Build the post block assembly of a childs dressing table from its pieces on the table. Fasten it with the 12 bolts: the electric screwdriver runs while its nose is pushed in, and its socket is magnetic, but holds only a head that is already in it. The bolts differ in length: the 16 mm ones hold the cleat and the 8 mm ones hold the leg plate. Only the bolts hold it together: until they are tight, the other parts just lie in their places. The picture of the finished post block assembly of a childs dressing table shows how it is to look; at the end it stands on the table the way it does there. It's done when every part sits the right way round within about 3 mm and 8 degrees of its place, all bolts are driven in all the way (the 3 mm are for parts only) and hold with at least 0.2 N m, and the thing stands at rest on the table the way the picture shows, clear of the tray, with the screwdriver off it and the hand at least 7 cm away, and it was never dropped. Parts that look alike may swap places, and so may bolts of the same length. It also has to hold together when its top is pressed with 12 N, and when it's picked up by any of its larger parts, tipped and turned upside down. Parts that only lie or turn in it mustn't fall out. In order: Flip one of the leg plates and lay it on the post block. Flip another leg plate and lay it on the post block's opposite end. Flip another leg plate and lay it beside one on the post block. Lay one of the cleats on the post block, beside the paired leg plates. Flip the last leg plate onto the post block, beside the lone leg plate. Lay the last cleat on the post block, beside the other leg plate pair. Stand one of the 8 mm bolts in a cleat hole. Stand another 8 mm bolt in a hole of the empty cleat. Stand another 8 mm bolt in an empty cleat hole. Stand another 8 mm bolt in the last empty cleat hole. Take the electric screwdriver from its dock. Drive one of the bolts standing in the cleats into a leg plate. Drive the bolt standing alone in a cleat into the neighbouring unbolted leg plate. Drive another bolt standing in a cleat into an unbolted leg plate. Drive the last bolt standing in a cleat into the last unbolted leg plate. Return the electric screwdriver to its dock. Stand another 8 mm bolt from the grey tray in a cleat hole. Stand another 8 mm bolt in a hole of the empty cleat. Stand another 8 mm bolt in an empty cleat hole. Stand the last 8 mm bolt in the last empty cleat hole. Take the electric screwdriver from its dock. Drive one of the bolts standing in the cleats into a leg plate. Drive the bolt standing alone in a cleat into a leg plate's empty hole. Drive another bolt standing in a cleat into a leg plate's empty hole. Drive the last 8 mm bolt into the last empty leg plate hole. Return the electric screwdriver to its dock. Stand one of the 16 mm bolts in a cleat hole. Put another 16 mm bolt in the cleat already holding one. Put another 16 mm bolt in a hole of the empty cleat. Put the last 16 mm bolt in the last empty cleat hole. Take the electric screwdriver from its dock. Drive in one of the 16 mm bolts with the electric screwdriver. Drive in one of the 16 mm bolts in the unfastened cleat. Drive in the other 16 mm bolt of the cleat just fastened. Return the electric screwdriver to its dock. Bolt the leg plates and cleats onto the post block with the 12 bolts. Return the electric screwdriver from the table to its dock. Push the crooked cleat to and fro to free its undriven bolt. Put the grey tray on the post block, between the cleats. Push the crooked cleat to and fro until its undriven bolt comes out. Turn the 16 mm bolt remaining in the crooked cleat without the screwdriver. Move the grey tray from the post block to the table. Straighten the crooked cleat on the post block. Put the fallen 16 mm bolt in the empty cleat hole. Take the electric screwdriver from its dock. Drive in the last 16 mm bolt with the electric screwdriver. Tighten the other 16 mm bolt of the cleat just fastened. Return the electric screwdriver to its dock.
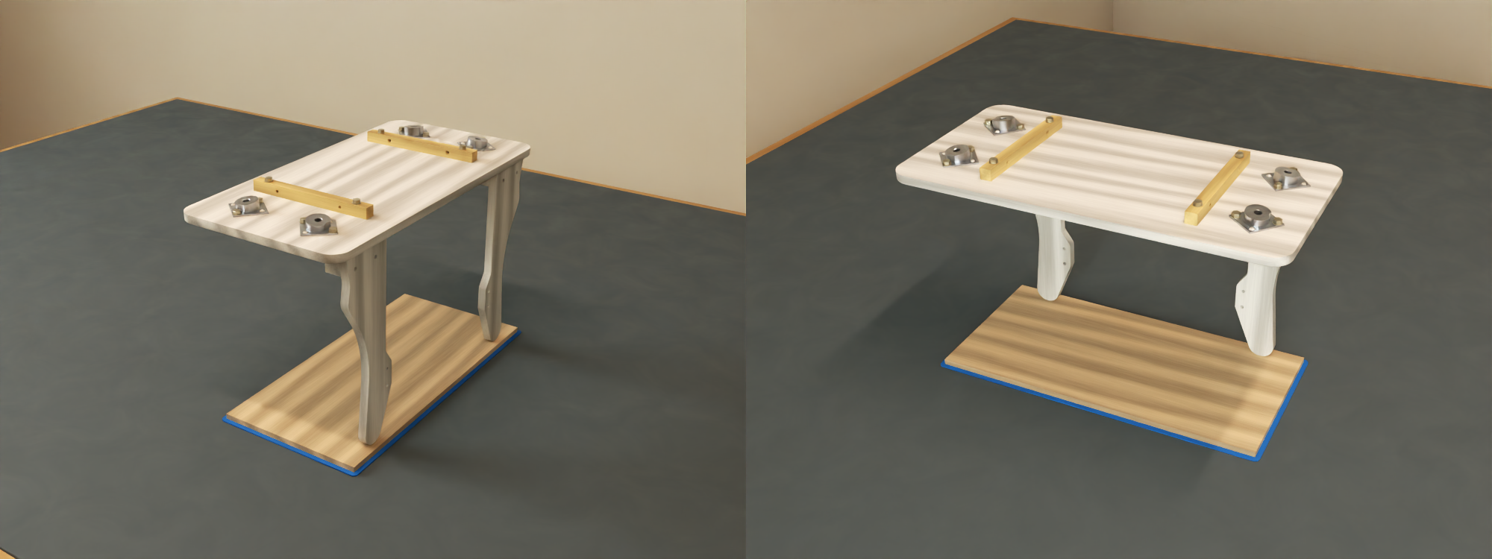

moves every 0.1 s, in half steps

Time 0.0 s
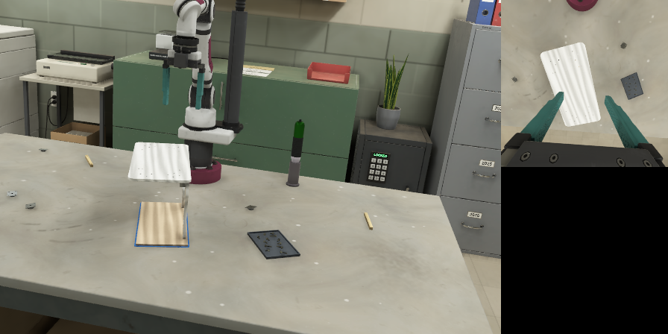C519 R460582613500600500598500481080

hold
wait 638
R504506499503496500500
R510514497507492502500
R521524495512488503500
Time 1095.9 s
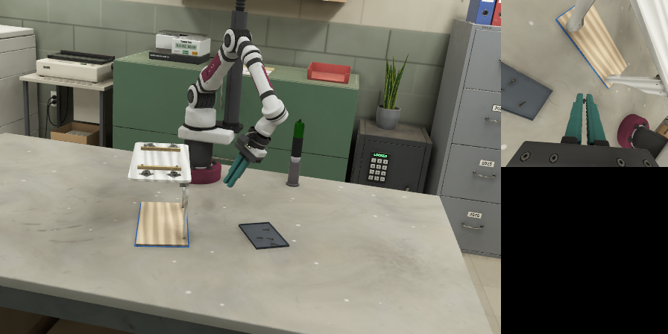C519 R494636618453588509433458561006

R474448502480522527500
R471452501479522525500
R470452503479520525500
R471454504481520524500
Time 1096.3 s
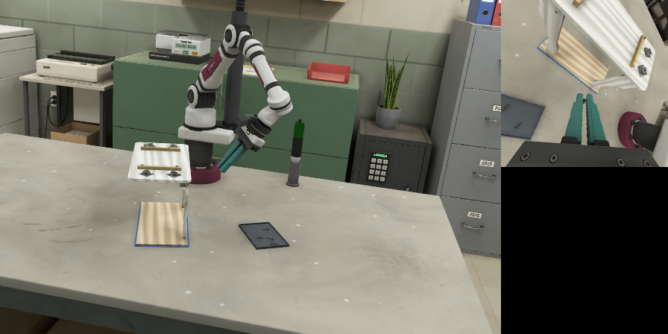C519 R489626618442581505448459575006

R468458504479522523500
R466460505479522523500
R464464505479522523500
R464466505479522525500
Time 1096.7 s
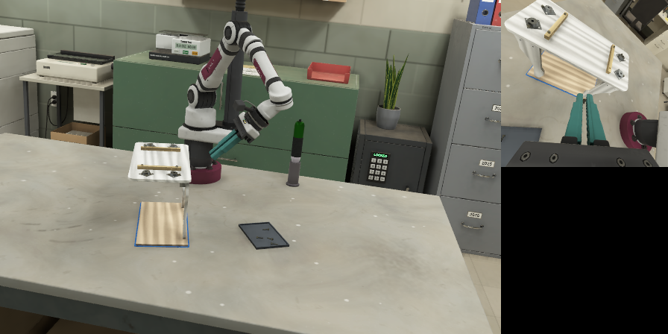C519 R481616619429570503469466589006

R460470507479522525500
R457472509481522524500
R456476511481522524500
R454480512482524526500
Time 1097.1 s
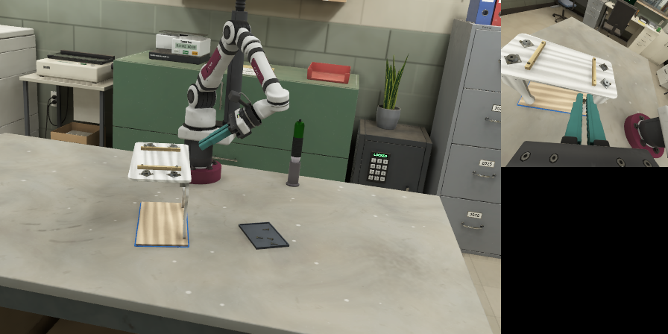C519 R474611620420560505487475596006

R452482513483522525500
R452484513483522525500
R454486515483520528500
R456490515485520526500
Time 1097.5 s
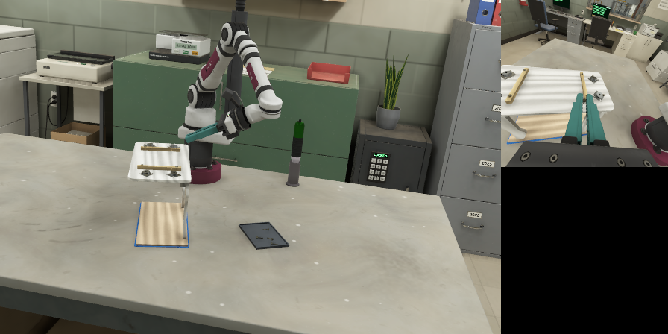C519 R462607623411544512508489599006

R462498513487516522500
R470506510489512518500
R480516507494508512500
R490520503496504505500
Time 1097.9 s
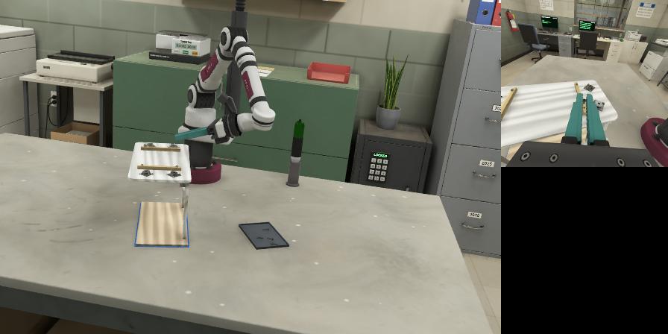C519 R456608625407533517518499598006

R496520501
R499514498
R500508500500500500500
hold
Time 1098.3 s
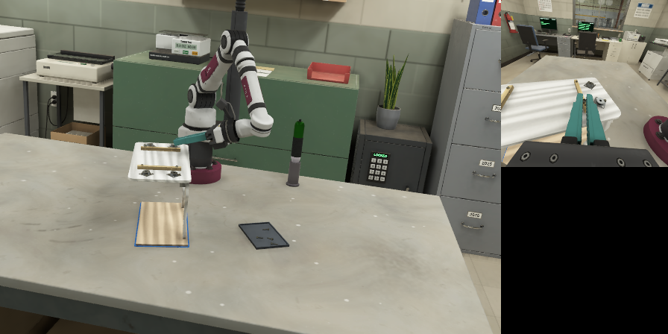C519 R455611625407533518519500598006

hold
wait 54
R500502500
R500502503
R500504503
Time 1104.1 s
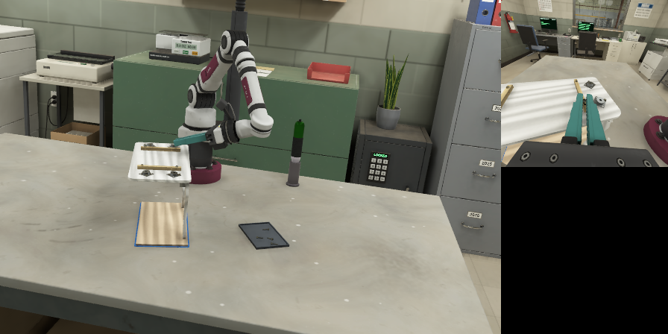C519 R455611625407532518519500598006

R498506504
R498508504
R500506503
R501504502
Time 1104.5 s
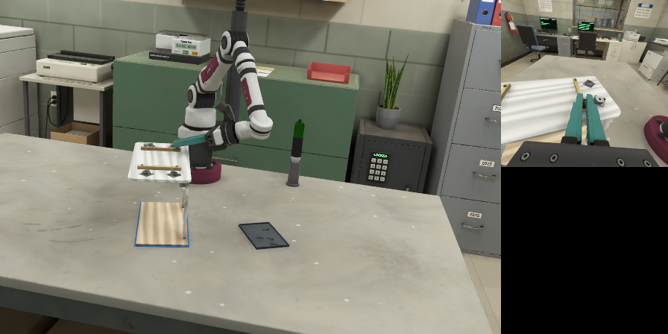C519 R455613626407532518519500598006

R500504500
hold
hold
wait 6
R500502500498500501514
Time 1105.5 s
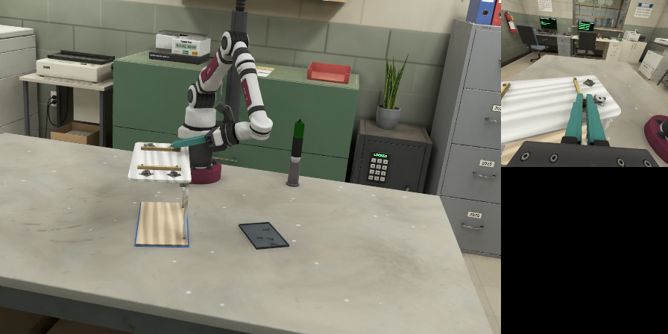C519 R455613626407533518519500598006

R500502500498500501507
R500500500
hold
hold
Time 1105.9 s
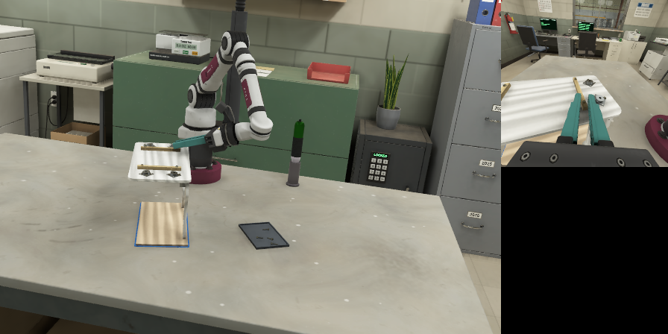C519 R455613626407532517519501598013

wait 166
R500498500
R500494500
R503488498
R509476496
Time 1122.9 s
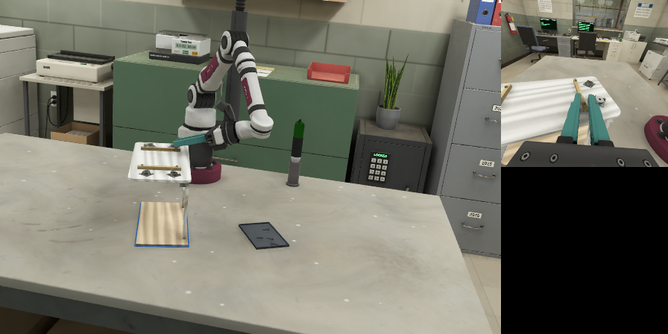C519 R456612626407532517519501598013

R516468495497500500500
R526470495490500500500
R540478493483500500500
R552492493474498499500
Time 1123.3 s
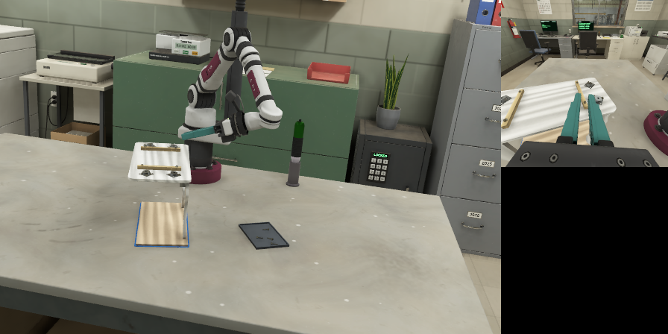C519 R462606625407534514518510598013

R560504493467498499500
R565510494464498499500
R571514495463500497500
R574518495462500496500
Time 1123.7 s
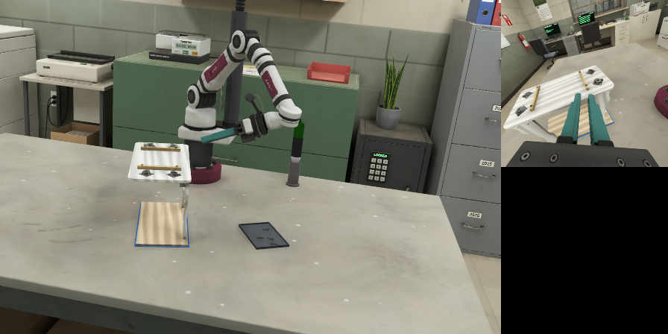C519 R477608624408538503517534592013

R578518497462498493500
R579518499463498490500
R583518501462498489500
R582520504463500487500
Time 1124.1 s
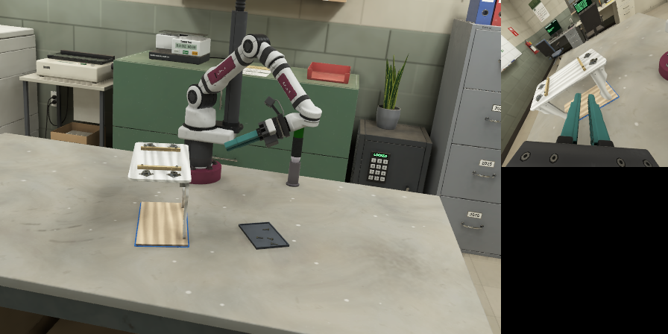C519 R494612624410543490519557580013

R582520509465500486500
R582522514464500485500
R586522516465500483540
R588522522466500481540
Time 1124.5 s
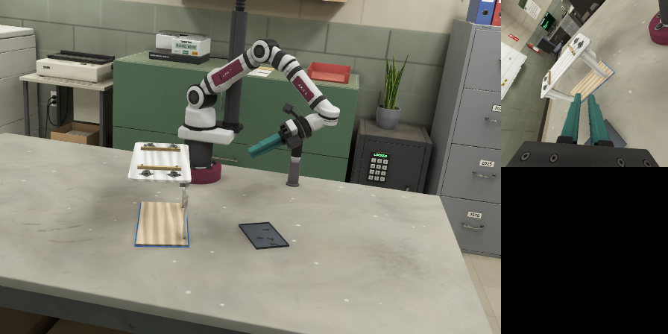C519 R509615627415548480525571565013

R589522526467500479540
R591522529467502479536
R590522530468502477500
R589524536469502475500
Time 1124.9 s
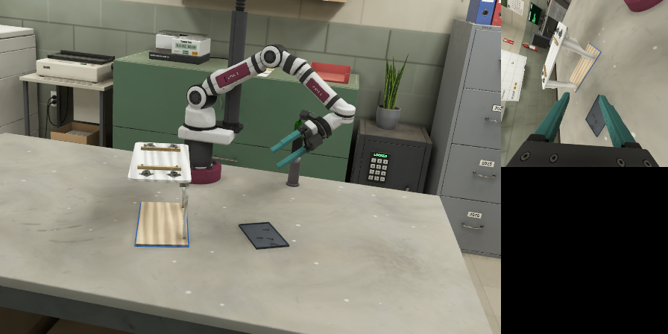C519 R530620634423555467539581545057

R589524543471502474500
R590526548473502473500
R590526550473504470500
R586526556475506469500
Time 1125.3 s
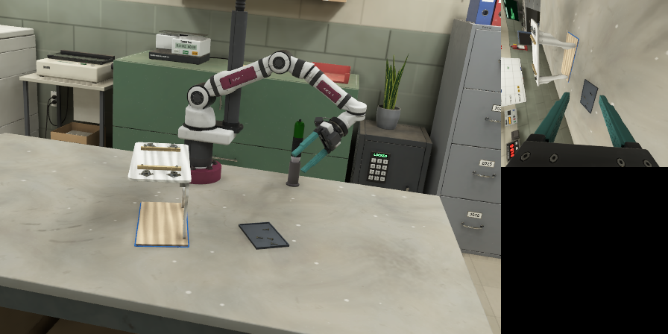C519 R548625644433561457555579527057

R583524558476506468500
R579522563479506468500
R576522568481506467500
R573522575481508467500
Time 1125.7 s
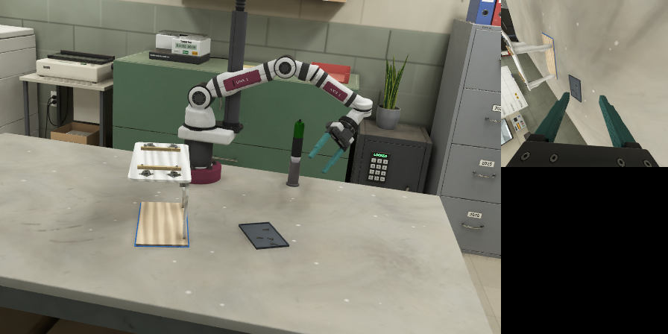C519 R562629656444567451570570514057

R569522583482508466500
R563520588484510465500
R555518591484512465500
R546518593487514465500
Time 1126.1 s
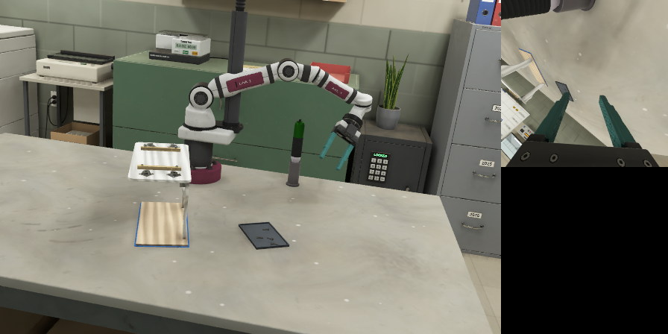C519 R576634677459572445587549498057

R536516595488516467500
R521514599489518468500
R505514601489520471500
R487512597487524472500
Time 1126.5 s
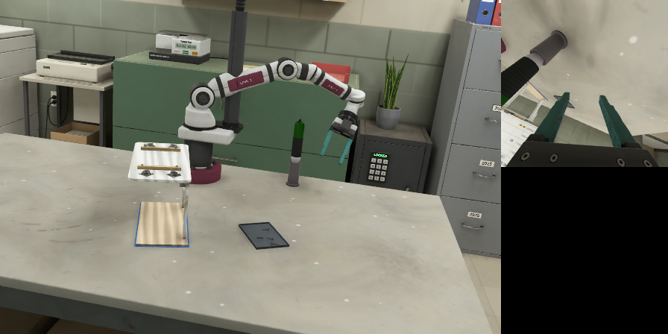C519 R580637698468575442595528483057

R471508591487526475500
R452502580485528479500
R441498568484530482500
R432496553484528485500
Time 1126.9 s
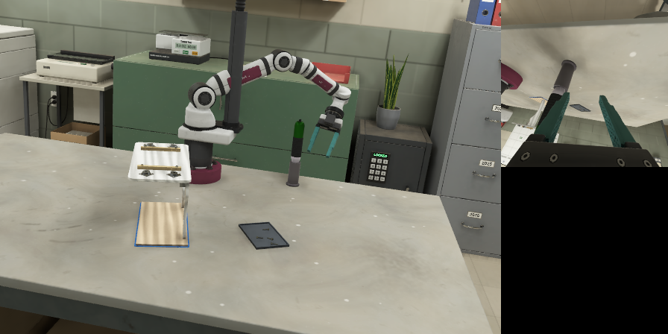C519 R571637712468574440593511465057

R432494536486526488500
R439494515488522491500
R451494501491516494500
R465496493495510496500
